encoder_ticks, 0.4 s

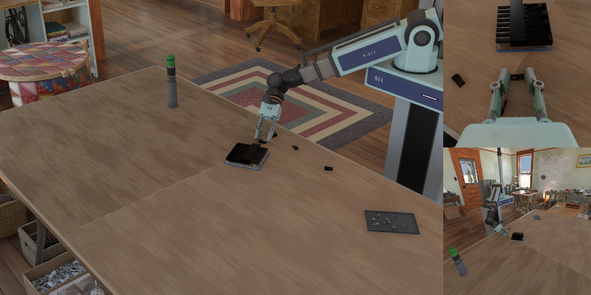R joints 55 63 42 42 55 -68 73, 483 -313 21, 67 36 -65, 47 -88 0, 34. Torso joints 685. Base. Camera 1781 977 1040, -56 -66 -50, -76 65 -1
2670,2765,42,42,2676,1276,2874,34,685,0,0,2048

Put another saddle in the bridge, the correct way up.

2652,2815,44,44,2583,1223,2825,34,685,0,0,2048
